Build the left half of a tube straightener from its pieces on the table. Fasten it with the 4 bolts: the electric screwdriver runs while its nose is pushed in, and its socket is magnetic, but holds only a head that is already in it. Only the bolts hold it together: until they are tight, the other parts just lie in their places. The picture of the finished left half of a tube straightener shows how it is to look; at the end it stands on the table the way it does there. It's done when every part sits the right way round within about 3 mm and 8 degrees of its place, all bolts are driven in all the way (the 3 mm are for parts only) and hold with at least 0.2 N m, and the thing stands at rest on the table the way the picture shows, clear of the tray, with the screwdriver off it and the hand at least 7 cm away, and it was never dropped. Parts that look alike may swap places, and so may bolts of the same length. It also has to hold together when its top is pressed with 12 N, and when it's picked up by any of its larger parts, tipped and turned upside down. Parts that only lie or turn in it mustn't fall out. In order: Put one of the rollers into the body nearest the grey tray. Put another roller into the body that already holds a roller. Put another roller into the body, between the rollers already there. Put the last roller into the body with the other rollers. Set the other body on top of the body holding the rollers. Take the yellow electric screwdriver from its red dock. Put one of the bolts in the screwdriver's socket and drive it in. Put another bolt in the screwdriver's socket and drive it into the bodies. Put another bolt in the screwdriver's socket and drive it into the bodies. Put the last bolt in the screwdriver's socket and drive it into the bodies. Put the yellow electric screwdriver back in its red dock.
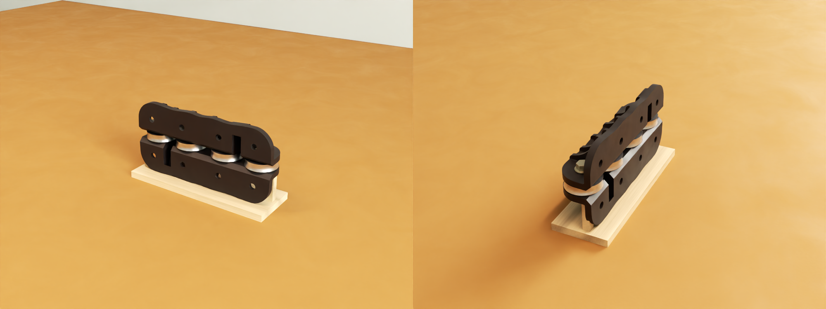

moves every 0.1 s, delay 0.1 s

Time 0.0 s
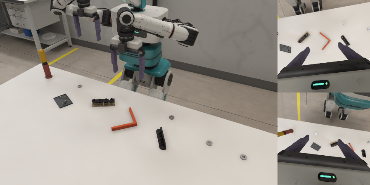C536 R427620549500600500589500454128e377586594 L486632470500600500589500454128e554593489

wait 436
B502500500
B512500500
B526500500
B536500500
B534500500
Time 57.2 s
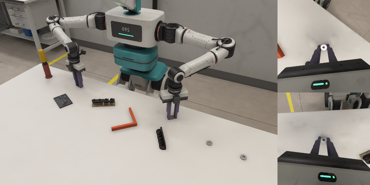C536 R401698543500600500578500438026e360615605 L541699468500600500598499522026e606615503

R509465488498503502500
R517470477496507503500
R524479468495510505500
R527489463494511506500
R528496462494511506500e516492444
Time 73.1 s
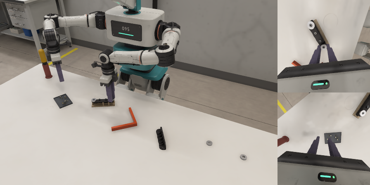C536 R383672523500600499540499408038e361610595 L459690497501600498527501596026e529611475

hold
hold
hold
hold
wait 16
L500500500499500500515
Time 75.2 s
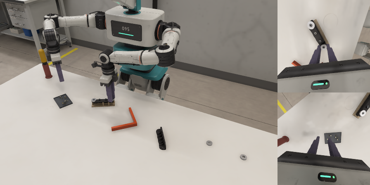C536 R383672523500600499540499408038e361610595 L459690497501600498527501596026e529611475

L500500500499500500512
L500500500500500500500
hold
hold
hold
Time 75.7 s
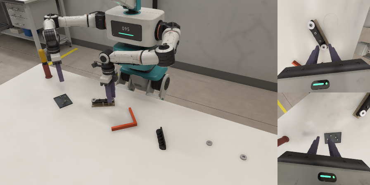C536 R383672523500600499540499408038e361610595 L459690497501600498527502596038e529611475

L500499500
L501491500
L505481497500501500500
L517478490500505500500
L530481482500509500504
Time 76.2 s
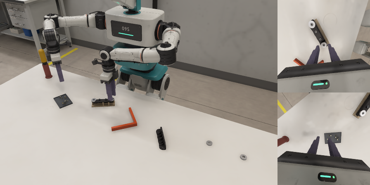C536 R383672523500600499540499408038e361610595 L460685496501600498529502596038e530609475

L539490477501511500500
L542497474501511500500e548496500
L543500473500512499500
L544500472500512499500
L545500473500512499500
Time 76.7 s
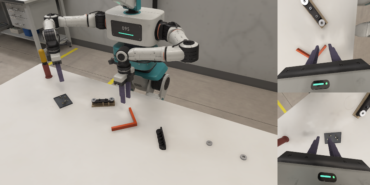C536 R383672523500600499540499408038e361609595 L482681483500600498549502587042e555606474

L545500474500512499500
L544500474500512499500
L544500474501513499500
L544500473501513500500
L544500473500512500500
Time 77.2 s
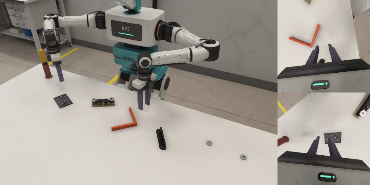C536 R383672523500600499540499408038e361609595 L507681468499600499568501573042e580608482

L543501473500512499500
L543501473500512499500
L544501473500512499500
L545501472499512499500
L545501472499513499500
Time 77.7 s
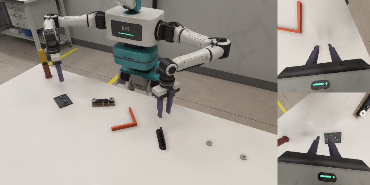C536 R383672523500600499540499408038e361609595 L531681453499600500583501556042e596610492

L545501473500513499500
L544501473500512499500
L543501472500512500500
L543501473500513500500
L544502474499512499500
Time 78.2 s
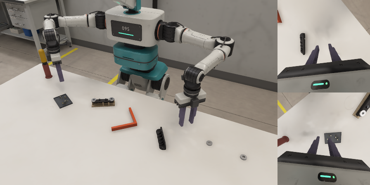C536 R383672523500600499540499408038e361609595 L556682438499600500594501535042e602612498

L542502474499512499500
L540503476500512499500e496497496
L533511480500510499500
L526519485499507499500
L515524491499504499500
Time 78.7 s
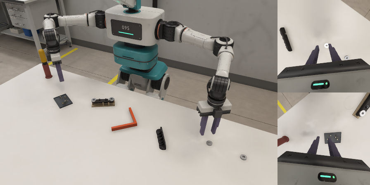C536 R383672523500600499540499408038e361609595 L577685426500600501599500515042e601611497

L506524495499502499500
L501519498
L499513499
L500507499
hold
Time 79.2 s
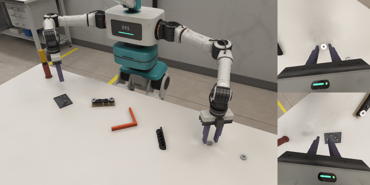C536 R383672523500600499540499408038e361609595 L580695424500600500599500512042e599614495

hold
hold
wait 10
L499503500
L499506500
L500507500
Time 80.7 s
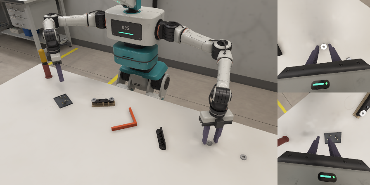C536 R383672523500600499540499408038e361609595 L580696424500600500599500512042e599614495

L500506500
L500504500
hold
hold
L500500500500500500474
hold
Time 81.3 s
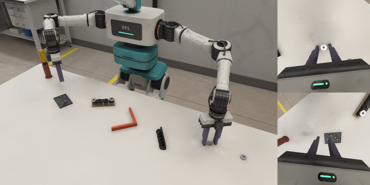C536 R383672523500600499540499408038e361609595 L580699424501600500599500512042e598615495

hold
hold
hold
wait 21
L500494500
L499485500
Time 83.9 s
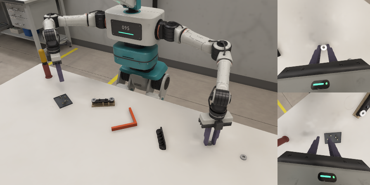C536 R383672523500600499540499408038e361609595 L580699424501600500599500512026e598615495

L495474502500502500500
L489465505500503500500
L479466511499506500500
L468475518498509500500
L460486522497511500500
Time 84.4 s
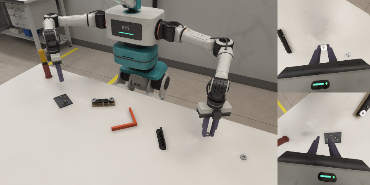C536 R383672523500600499540499408038e361609595 L575684426501600499600500507026e601612497

L457495524497511500500
L455499524497512501500
L455501524497512501500
L455502524497512501500
L455501523497512502500
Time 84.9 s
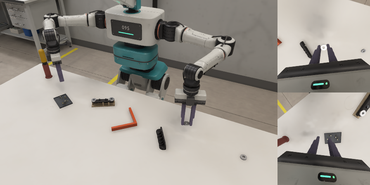C536 R383672523500600499540499408038e361609595 L551681439500600491599499485026e603612500

L455500523497512502500e492497491
L455500523497512502500
L455500523497512502500
L454500525498512502500
L453499525497512502500
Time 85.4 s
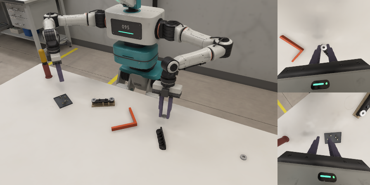C536 R383672523500600499540499408038e361608595 L527681452495599485593499463026e598611494

L454499525497512502500e477498482
Re500503500 L454500525497512502500
L455501525497512502500e472499482
Re500503500 L455500524497512503500
L454499523498513503500e467498483
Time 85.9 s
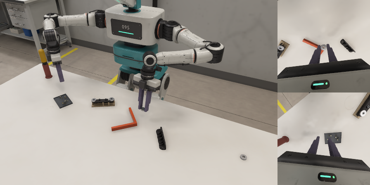C536 R383671523500600499540499408038e361608595 L498680467487597481580499441026e581612482

Re500503500 L454500523498512503500
L453497524497512503500e461499485
L454500526497512503500
L454500524498512503500
L454501524499512503500
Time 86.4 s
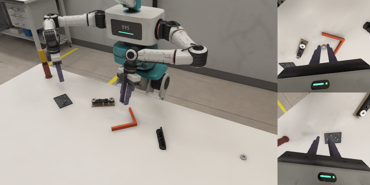C536 R383672523500600499540500408038e361609595 L475680479479596480566499425026e563612475

L454501524498512504500
L455501524498512504500
L458502523498511504500
L465505519499509503500
L473509514499507503500
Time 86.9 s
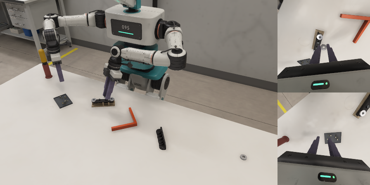C536 R383672523500600499540499408038e361609595 L449681494469593483547499412026e537615474

L483512509499505502500
L493512504
L499509501
L500504500
hold
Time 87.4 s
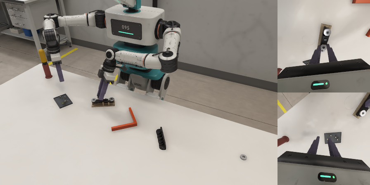C536 R383672523500600499540499408038e361609595 L443687497466593484541499409026e533618474

hold
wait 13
L500501500
L500503501
L500504501
L499503500
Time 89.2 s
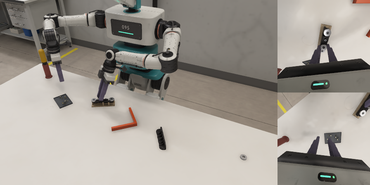C536 R383672523500600499540499408038e361609595 L443687497466593484541499409026e533619475

hold
L499501500
L498501500501500499500
L498500500502500498500
L498500499503500494500
